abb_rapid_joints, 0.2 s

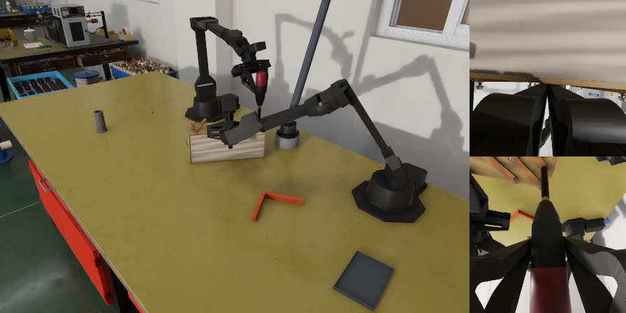R joints 78 -9 105 2 37 -1, 153 -21 262, 13 72 -68, -98 20 2, 36. L joints 49 38 77 78 72 -111, 273 -65 135, -57 -76 -31, 80 -60 -1, 0. Camera 1002 781 664, -58 -64 -50, -74 67 1
T_ROB_R: MoveAbsJ [77.7,-8.9,105.0,2.1,37.2,-1.3], vmax, fine, tool0;
T_ROB_R: g_MoveTo 35.9;
T_ROB_L: MoveAbsJ [49.1,38.3,77.1,77.9,71.8,-110.7], vmax, fine, tool0;
T_ROB_L: g_MoveTo 0.0;

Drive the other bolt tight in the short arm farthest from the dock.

T_ROB_R: g_MoveTo 25.9;
